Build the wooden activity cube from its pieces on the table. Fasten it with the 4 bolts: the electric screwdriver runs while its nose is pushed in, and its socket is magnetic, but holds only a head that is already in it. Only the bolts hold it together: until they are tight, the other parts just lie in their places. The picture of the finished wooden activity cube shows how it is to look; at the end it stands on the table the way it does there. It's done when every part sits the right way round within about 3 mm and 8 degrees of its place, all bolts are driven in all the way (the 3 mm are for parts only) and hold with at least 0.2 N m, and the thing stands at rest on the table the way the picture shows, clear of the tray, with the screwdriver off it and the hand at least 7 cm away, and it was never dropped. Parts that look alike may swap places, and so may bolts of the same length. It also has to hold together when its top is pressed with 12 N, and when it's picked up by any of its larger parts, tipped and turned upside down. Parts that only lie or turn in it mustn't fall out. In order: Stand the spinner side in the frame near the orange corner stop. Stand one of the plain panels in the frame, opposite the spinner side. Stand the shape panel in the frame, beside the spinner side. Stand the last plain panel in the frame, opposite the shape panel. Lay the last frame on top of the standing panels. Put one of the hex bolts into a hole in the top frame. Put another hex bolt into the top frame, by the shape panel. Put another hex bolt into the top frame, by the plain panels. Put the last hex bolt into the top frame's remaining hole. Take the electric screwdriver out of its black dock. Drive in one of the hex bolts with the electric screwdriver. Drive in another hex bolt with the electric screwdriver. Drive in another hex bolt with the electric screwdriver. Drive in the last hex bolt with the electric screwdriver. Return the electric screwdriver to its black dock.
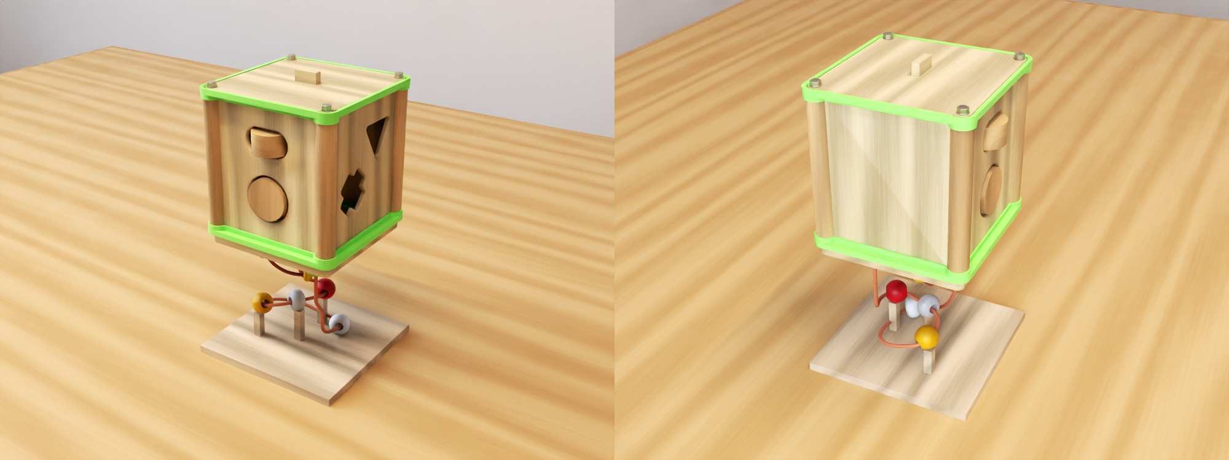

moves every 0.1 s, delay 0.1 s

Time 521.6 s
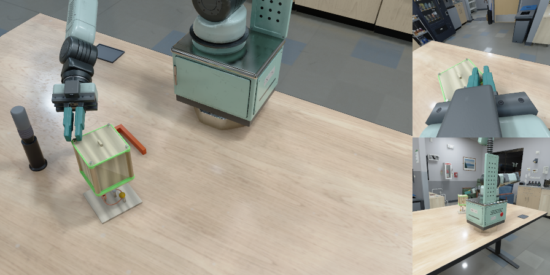C544 R431667418508531405400498491012e432619550

hold
hold
hold
hold
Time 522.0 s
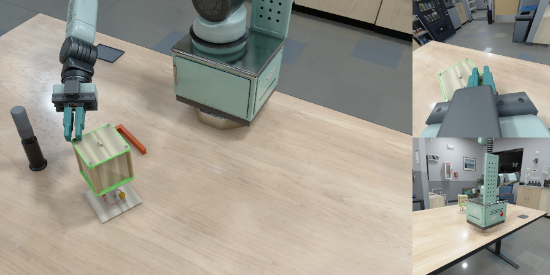C544 R431667418508531405400498491012e432619550

hold
hold
hold
hold
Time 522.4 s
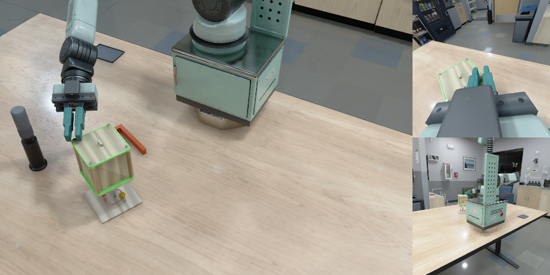C544 R431666418508531405400498491012e432619550

hold
hold
hold
hold
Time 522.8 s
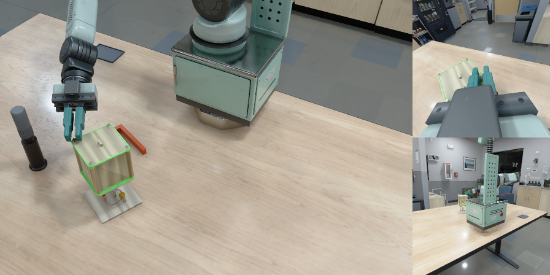C544 R431666418508531405400498491012e432619550

hold
hold
hold
hold
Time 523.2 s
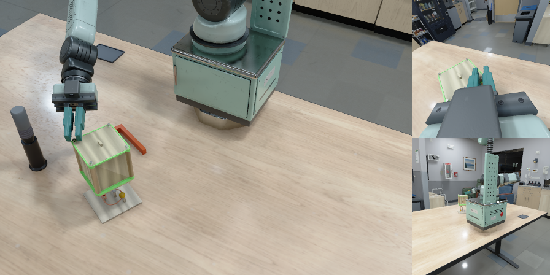C544 R431667418508531405400498491012e432619550

hold
hold
hold
hold
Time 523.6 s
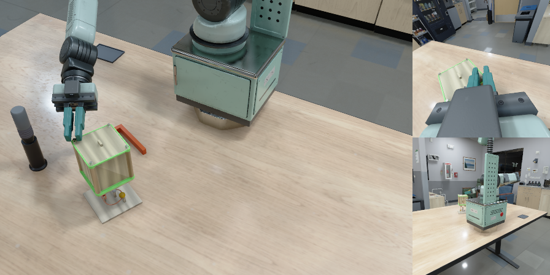C544 R431667418508531405400498491012e432619550

hold
hold
hold
hold
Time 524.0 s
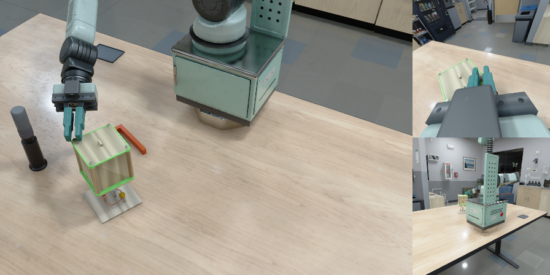C544 R431667418508531405400498491012e432619550

hold
hold
hold
hold
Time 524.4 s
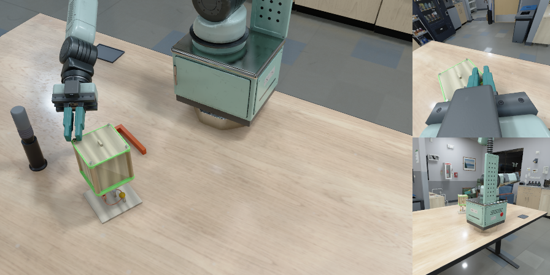C544 R431667418508531405400498491012e432619550

hold
hold
hold
hold
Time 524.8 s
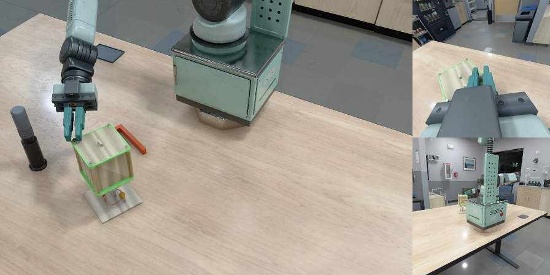C544 R431667418508531405400498491012e432619550

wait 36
R500499500500500500540
R500494503
R499488507501500500500
R494488511505503501500
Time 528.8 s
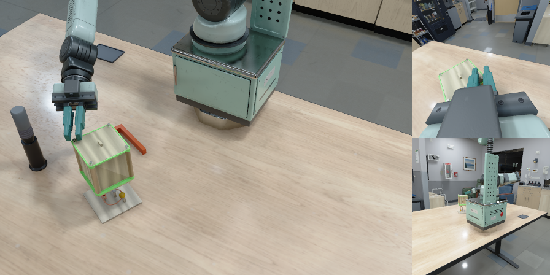C544 R431665419508531405400498491020e432618551

R488490513511506501500
R484493514515508501500
R483496514516508500500
R482499515517509499500
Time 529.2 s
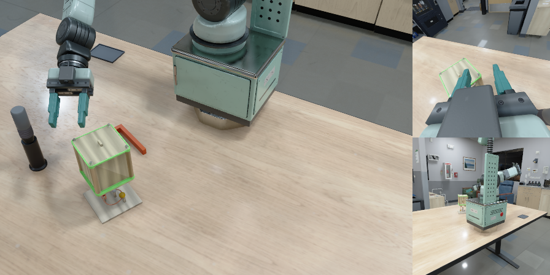C544 R427661424501544410400498498052e435600550

R480499515517509499500
R479501514517509499500
R476502512518509498500e535431430
R475503511517509498500e537444420
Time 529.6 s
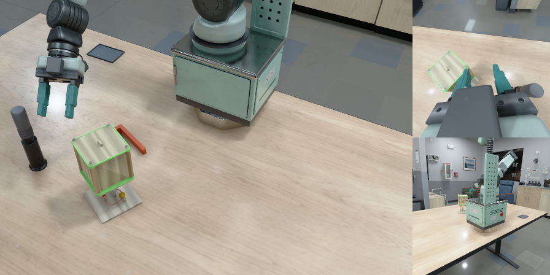C544 R419661431491565425401499511052e444571535

R473502512517509498500
R474504513517510496500
R475505514518510496500
R476505515518510495500
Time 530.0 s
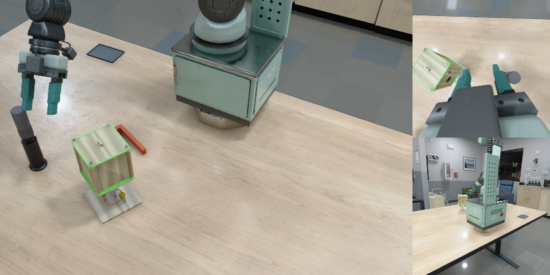C544 R408663436486582445403500525052e458553503

R478505515518510494500
R481505515518510494500
R485503515518509494500
R488501515517509493500
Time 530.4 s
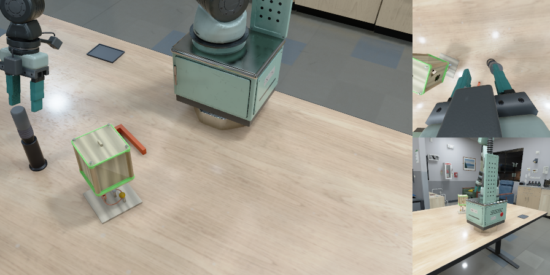C544 R398664442488594469408500539052e463554483

R490499514516510492500
R489496510515509492500
R489494504512507493500
R491500499507504496500
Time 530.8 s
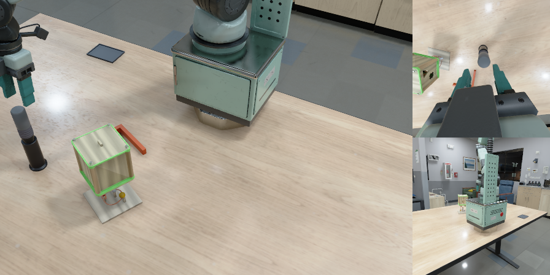C544 R393663448497600494414500551052e462561471

R493507497
R496508497
R498503499500500500500
hold
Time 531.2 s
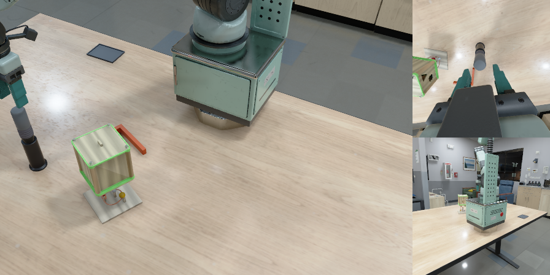C544 R390664447500600500416500554052e459566468

hold
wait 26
R500501500
R501507499
R503516499
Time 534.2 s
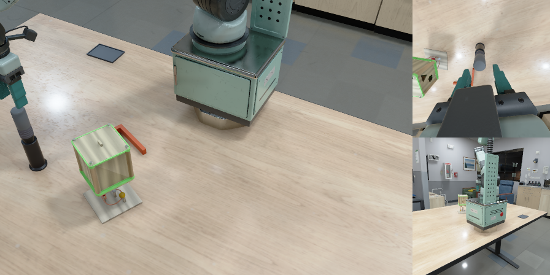C544 R390664447500600500416500554052e459566468

R503527498
R502538498
R501541499
R501539499
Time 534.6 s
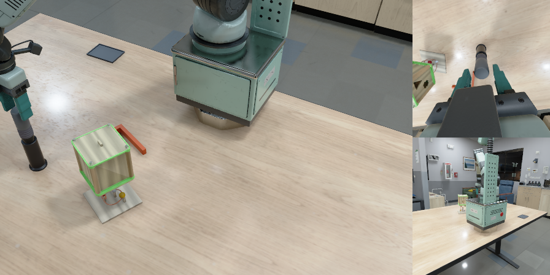C544 R391675447500600500416500554052e456571466

R500529499
R500522500
R499513500
R500509500
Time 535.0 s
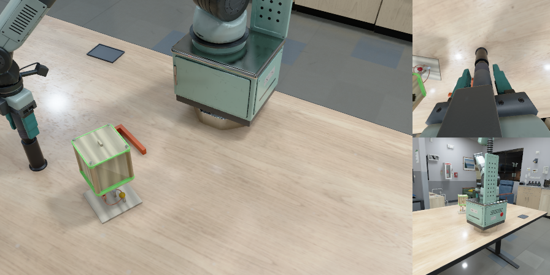C544 R391689446500600500416500554052e451578464

R499505500
R500504500
R500503500
hold
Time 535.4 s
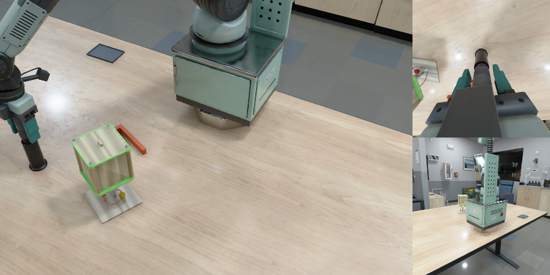C544 R391691446500600500416500554052e450579463

R501503500500500500460
R501503500500500500460
R501503500500500500460
R501503500500500500462
R501503500
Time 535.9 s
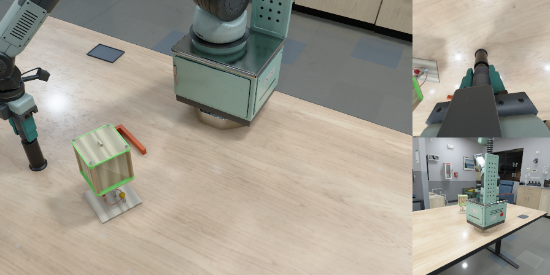C544 R391691446500600500416500554035e450579463

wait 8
R501502500
R501496500
R501486500
R501471500
R499460500
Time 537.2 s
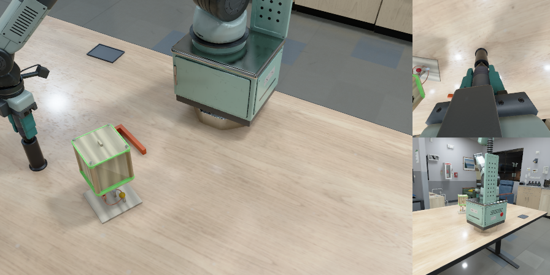C544 R391687446500600500416500554035e451578464

R499455499
R500453498
R500460498e513485502
R500473500
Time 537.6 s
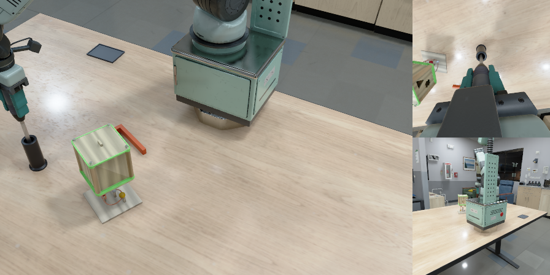C544 R391669446500600500416500554035e457568467

R501485501
hold
R500499500
hold
hold
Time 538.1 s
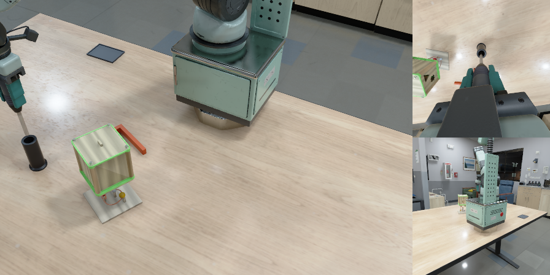C544 R391663446500600500416500554035e460565467

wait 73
R500498500
R503492498
R509485494
R520481487
R531479480
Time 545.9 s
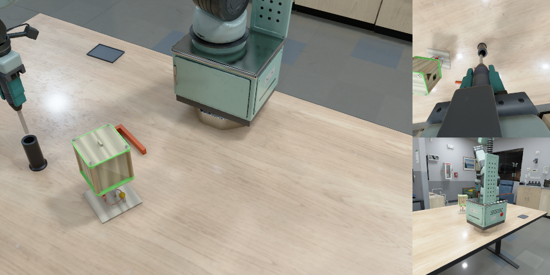C544 R393661445500600500416500554035e462564467

R540476476
R543475476
R543475474500500499500
R542477474
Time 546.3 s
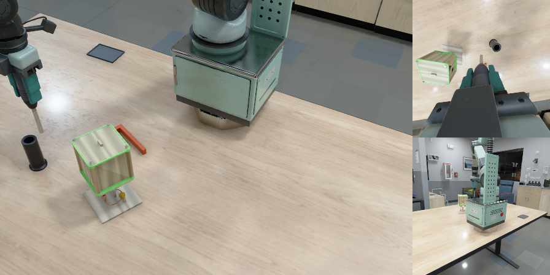C544 R408651435499600500416500554035e474555467

R538479477
R535479478
R527484483
R520490487
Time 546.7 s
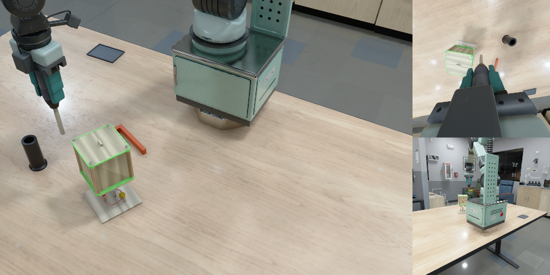C544 R424642425500600500416500554035e486549467

R511497492
R506502495
hold
hold
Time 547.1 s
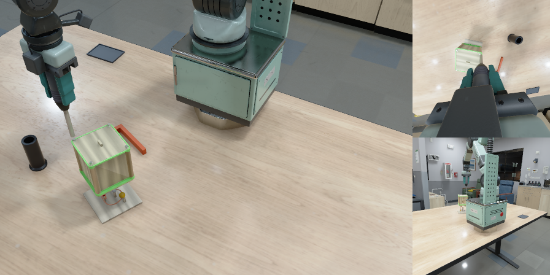C544 R430640420500600500416500554035e489548467

hold
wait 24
R500500500
R501502499
R501505498
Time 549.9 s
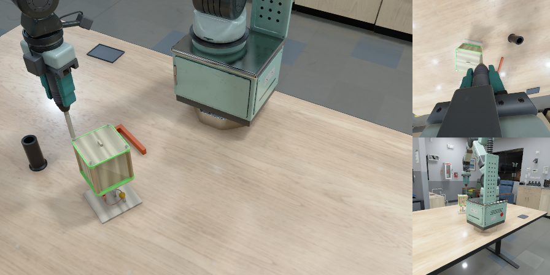C544 R430640420500600500416500554035e489548467

R501506499
R500506500
R500507500
R500508500
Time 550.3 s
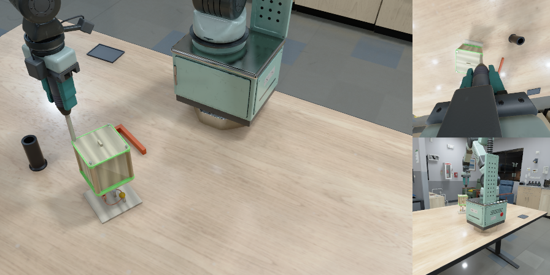C544 R431642420500600500416500554035e488549466

R501507500
R501508500
R501510500
hold
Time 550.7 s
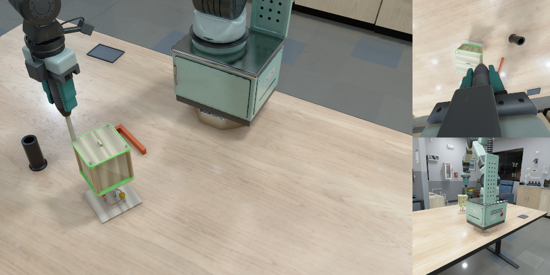C544 R431643420500600500416500554035e488549466

R501511500
hold
hold
hold
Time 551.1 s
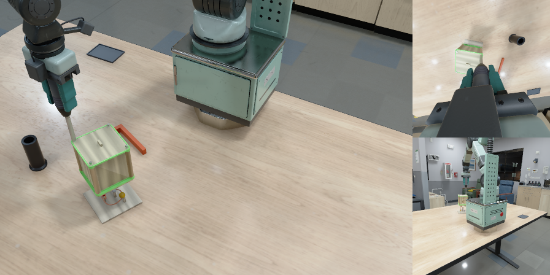C544 R431643420500600500416500554035e488549466

hold
hold
hold
hold
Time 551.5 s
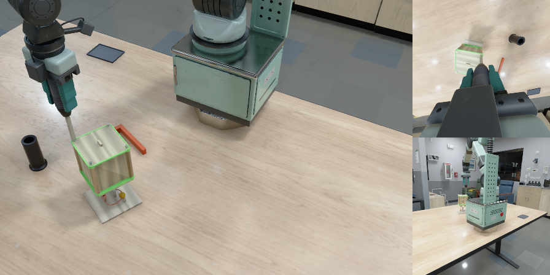C544 R431643420500600500416500554035e488549466

Re492501503
hold
hold
R502510501
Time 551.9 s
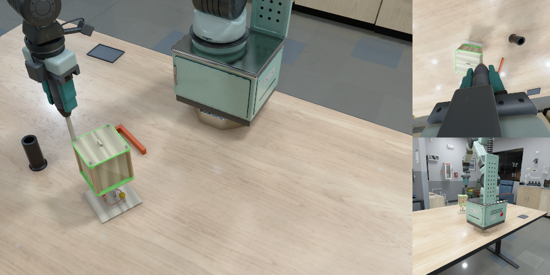C544 R431643420500600500416500554035e487549467

R503511502
R503511502
hold
hold
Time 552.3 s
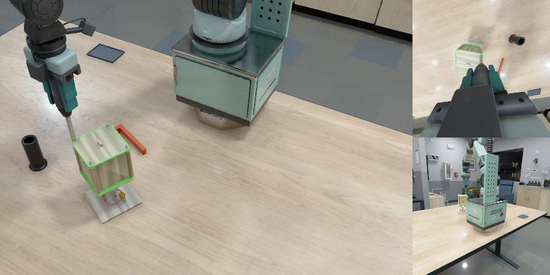C544 R431644420499600499416500554035e487549468

R503511501
hold
R502512501
hold
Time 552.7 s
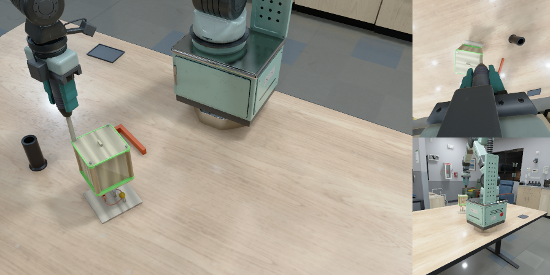C544 R431644420499600499416499554035e487548468

hold
hold
hold
hold
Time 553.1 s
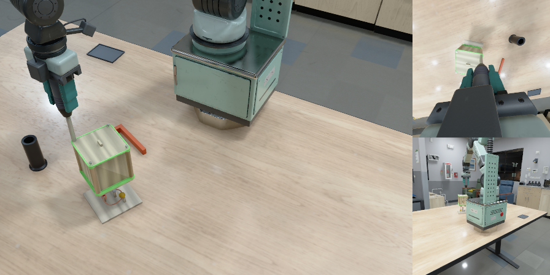C544 R431644420499600499416500554035e487549468

hold
hold
hold
hold
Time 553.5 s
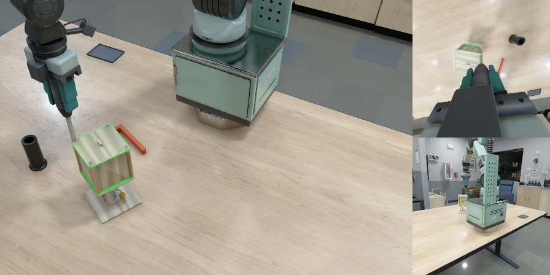C544 R431644420499600499416500554035e487549468

hold
R503512501
hold
hold
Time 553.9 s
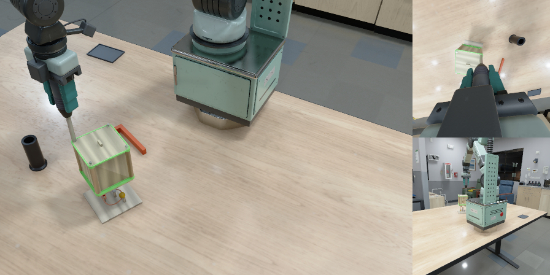C544 R431644420499600499416500554035e487549468

hold
hold
hold
Re489502503
